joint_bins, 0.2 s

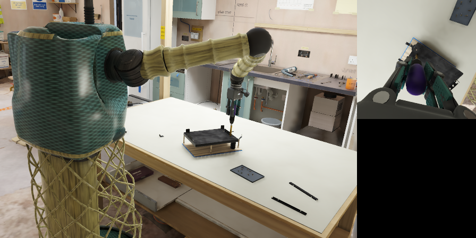R joints 129 63 30 106 102 61 -36, 673 -480 230, 2 3 -100, -92 39 -1, 32. Torso joints 754. Base. Camera -1014 -1028 800, 83 44 -34, 48 -87 4

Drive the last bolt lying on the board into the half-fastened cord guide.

126 128 128 128 128 127 128 1 128 128 128 128
